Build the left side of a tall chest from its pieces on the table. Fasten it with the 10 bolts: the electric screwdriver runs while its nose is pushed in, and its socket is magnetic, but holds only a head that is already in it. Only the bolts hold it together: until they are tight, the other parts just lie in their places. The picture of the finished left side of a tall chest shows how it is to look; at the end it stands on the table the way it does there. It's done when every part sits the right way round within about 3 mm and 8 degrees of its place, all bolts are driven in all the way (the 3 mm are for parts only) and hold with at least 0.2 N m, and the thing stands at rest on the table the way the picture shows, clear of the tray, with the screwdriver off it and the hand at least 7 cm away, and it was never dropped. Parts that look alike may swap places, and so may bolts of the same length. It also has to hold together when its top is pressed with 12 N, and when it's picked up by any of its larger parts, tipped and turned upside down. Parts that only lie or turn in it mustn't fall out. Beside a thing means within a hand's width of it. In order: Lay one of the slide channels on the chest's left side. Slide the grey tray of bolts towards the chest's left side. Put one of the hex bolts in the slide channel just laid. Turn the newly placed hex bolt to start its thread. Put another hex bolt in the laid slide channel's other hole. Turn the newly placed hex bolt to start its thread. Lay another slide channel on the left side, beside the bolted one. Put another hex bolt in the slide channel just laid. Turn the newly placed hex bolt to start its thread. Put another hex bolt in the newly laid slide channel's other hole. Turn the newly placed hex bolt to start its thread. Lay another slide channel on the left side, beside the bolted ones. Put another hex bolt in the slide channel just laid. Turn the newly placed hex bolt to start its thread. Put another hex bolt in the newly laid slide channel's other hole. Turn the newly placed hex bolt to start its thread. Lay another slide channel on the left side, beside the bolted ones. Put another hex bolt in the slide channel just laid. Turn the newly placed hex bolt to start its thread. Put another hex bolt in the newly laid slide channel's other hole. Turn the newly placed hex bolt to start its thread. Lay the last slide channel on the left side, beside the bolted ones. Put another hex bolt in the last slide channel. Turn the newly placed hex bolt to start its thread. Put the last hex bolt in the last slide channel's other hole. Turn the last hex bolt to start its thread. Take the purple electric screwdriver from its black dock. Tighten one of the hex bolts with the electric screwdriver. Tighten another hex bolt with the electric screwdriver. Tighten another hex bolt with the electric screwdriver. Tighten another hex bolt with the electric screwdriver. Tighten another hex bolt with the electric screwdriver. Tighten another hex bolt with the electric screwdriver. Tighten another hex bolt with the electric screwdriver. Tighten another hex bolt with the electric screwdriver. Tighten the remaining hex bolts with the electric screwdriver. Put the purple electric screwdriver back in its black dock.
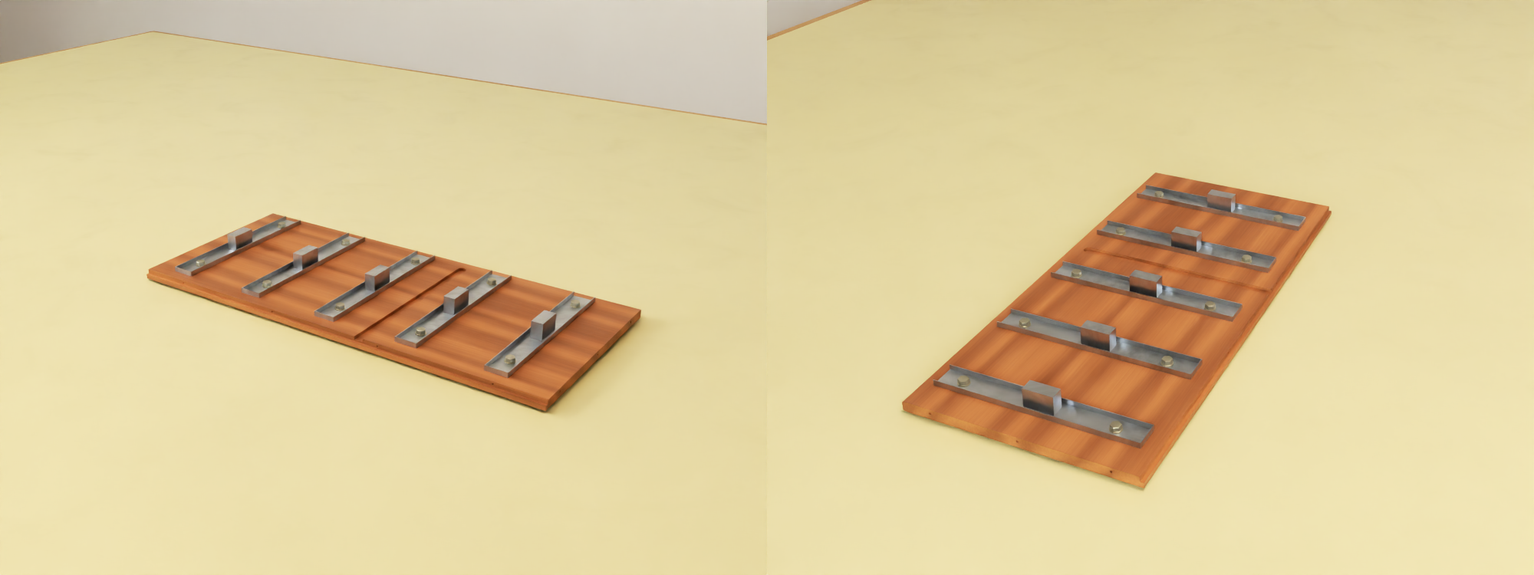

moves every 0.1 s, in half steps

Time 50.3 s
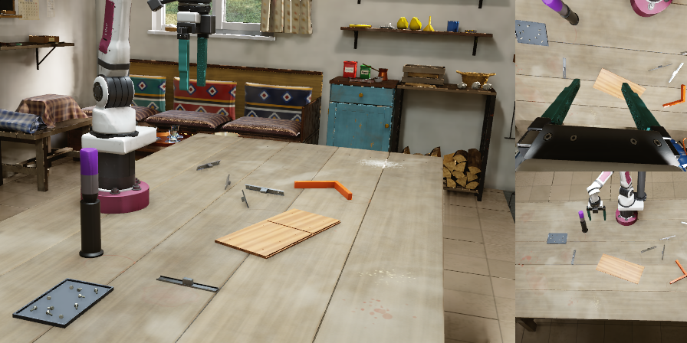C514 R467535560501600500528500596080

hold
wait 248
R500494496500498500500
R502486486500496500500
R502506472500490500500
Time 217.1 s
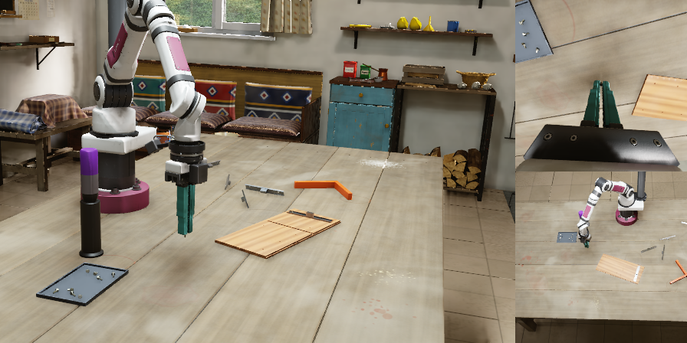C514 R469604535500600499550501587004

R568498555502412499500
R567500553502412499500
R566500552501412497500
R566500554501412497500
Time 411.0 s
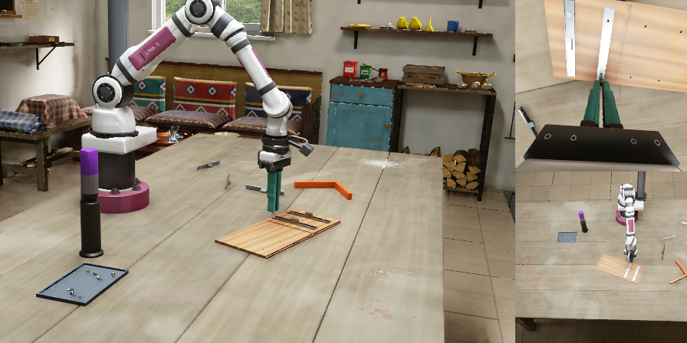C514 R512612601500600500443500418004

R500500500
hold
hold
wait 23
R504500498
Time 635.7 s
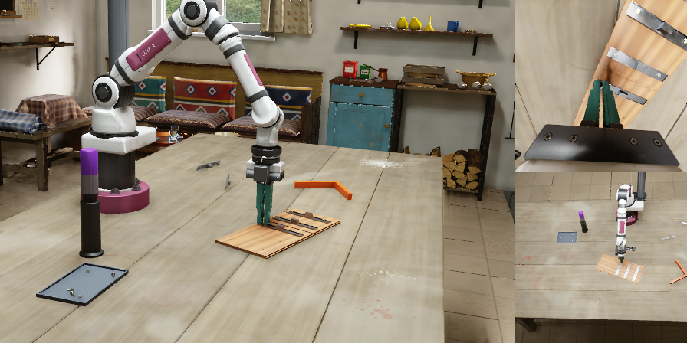C514 R506616586501600500592499460004

R498504501501604502500
R498504501500604500500
R498504501500604500500
R498504501501604502500
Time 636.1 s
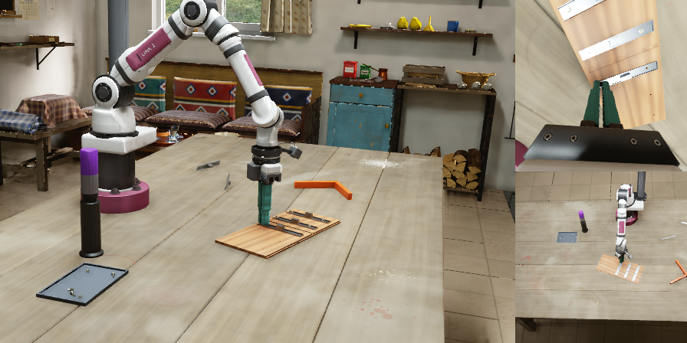C514 R506616587501600500536499407004

R498504501501604502500
R498504501500604500500
R497504504500594500500
R497504504501556502500
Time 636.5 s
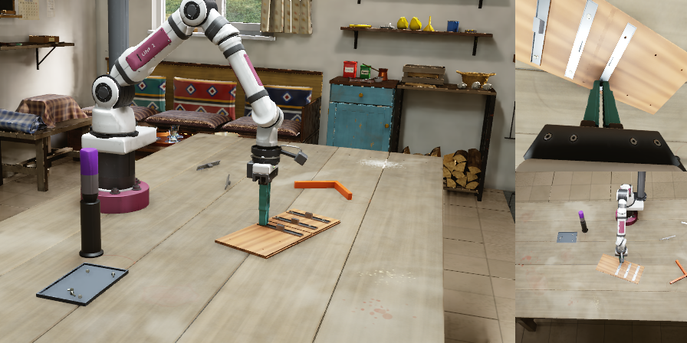C514 R507616587501600499466500406004

R497504504501518502500
hold
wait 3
R498504501
R498502501503500501515
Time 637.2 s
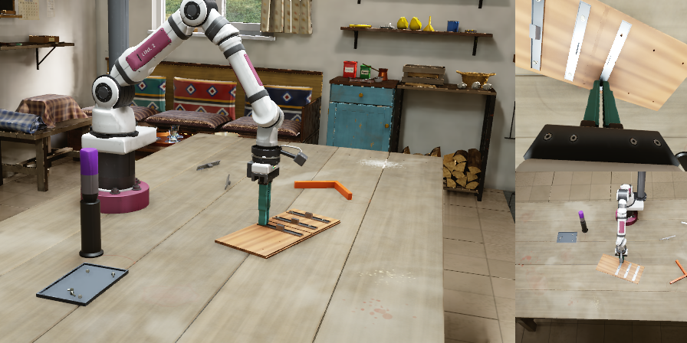C514 R507616587500600499463499407004

R498502501500500500507
hold
hold
hold
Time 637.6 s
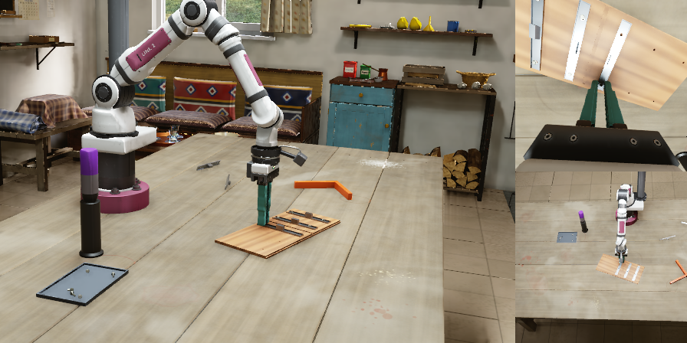C514 R506616587500600499463500407012

R498500501501470502500
R498500501501426502500
R499500498500398500500
R499500498500390500500
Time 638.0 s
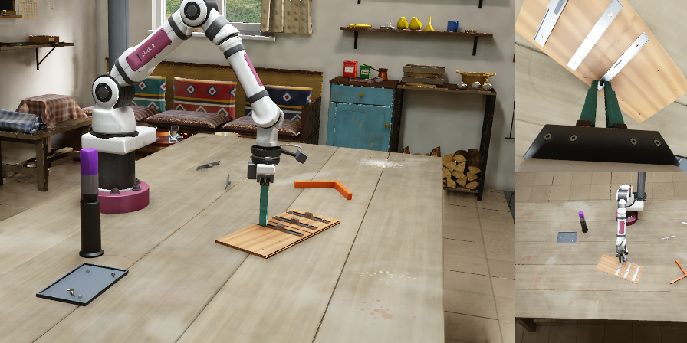C514 R506616587500600499509499400011

R500500500500390500500
R500500500502390499500
R500500500500390500500
R500500500500390500500
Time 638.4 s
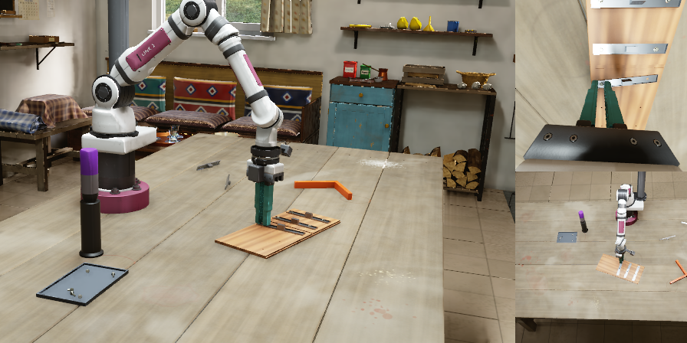C514 R506616586501600500580499440011

R500500500500390500500
R500500500500390500500
R500500500500390500500
R500500500501392502500
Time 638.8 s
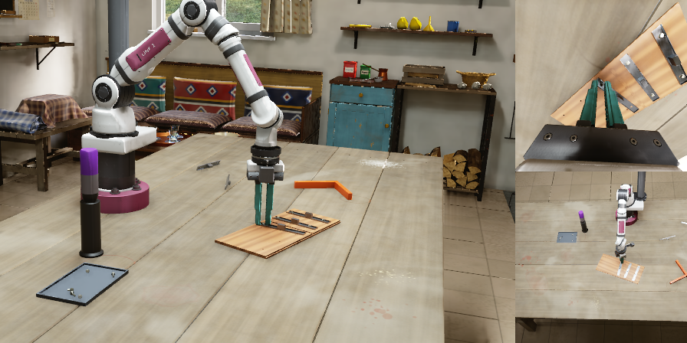C514 R506616586501600500598499520011

R500500500500392500500
R500500500500390500500
R500500500498390501500
R500500500498390501500
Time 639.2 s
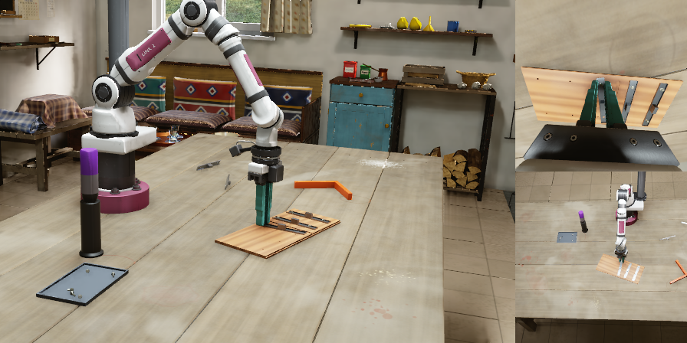C514 R506616586500600500551500586011

R500500500500390500500
R503500501500390500500
R503500501500390500500
R500500500500390500500
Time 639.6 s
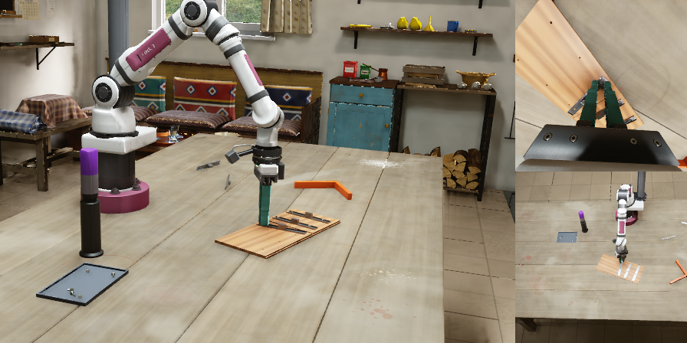C514 R507616586500600500470500595011

R499500498500420500500
R500500500500464500488
hold
R500500500
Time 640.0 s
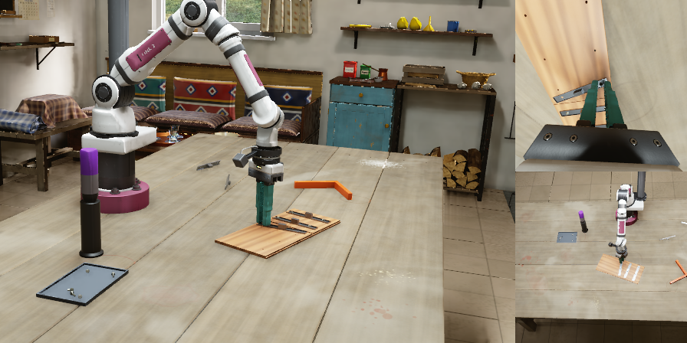C514 R507616587500600500437500578011

hold
hold
hold
hold
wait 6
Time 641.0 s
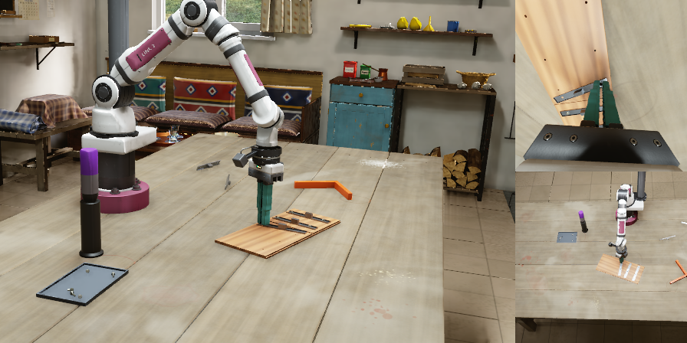C514 R507616586500600500438500578004

R500502500500502500500
R500502500500534500500
R500502500498574501500
R500504500498596501500
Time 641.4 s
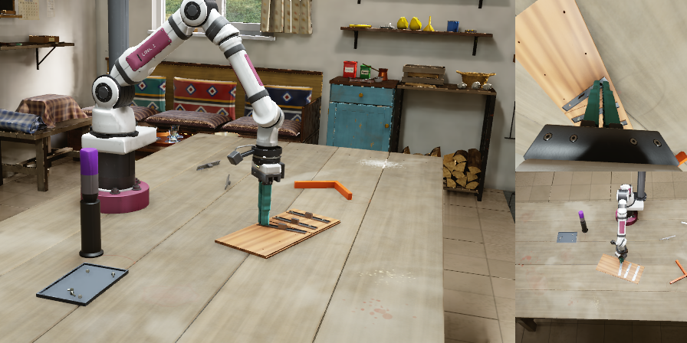C514 R507616586500600499470501595004

R500504500500600500500
R498504501500600500500
R498504501500600500500
R498504501500600500500
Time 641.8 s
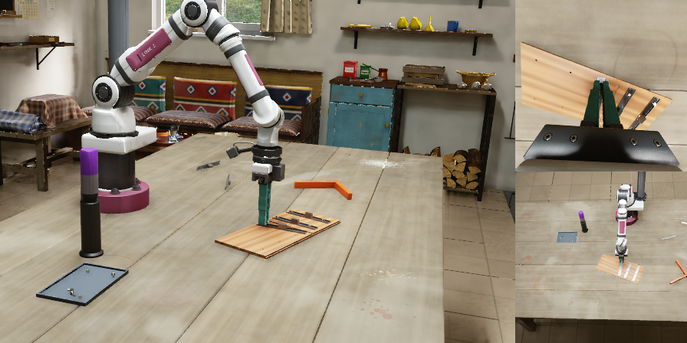C514 R507616586500600499544501590004

R498504501500602500500
R498504501500602500500
R498504501500600500500
R498504501500600500500
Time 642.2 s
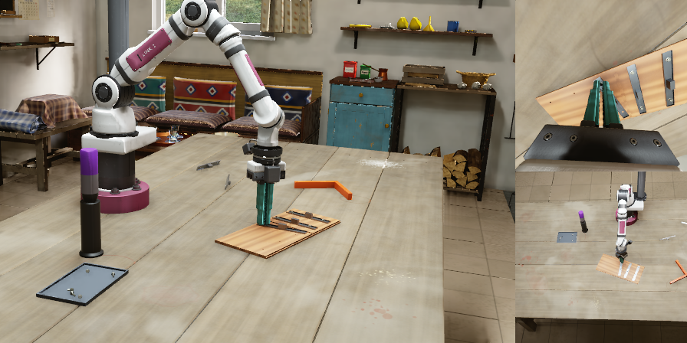C514 R506616586500600499594501534004

R498504501500600500500
R500504500500600500500
R500506500500600500500
R500504500500600500500
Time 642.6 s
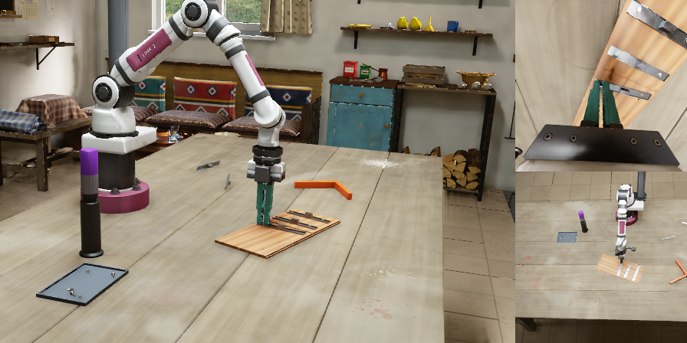C514 R506616586499600499592501461004

R500504500500602500500
R500504500500602500500
R500504500497600499500
R501504502497600499500
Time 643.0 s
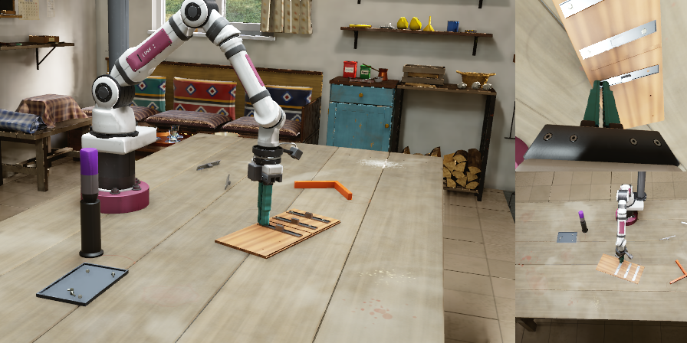C514 R506616587499600499539500408004

R501504502500600500500
R500504500500600500500
R500504500500598500500
R500504500499566498500
